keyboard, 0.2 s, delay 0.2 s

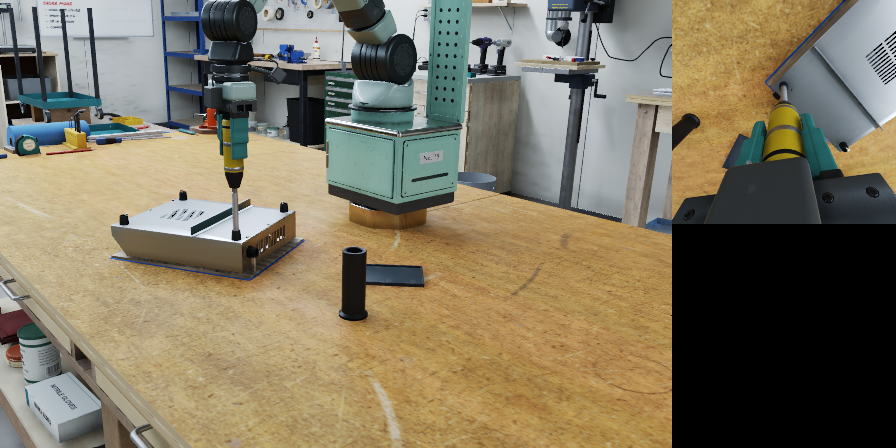R -183 220 1184, 0 100 -1, -58 0 82, 36. Camera 1217, 0 29 96, 100 -1 0

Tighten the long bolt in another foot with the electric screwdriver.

> d1 r9 w1 x10
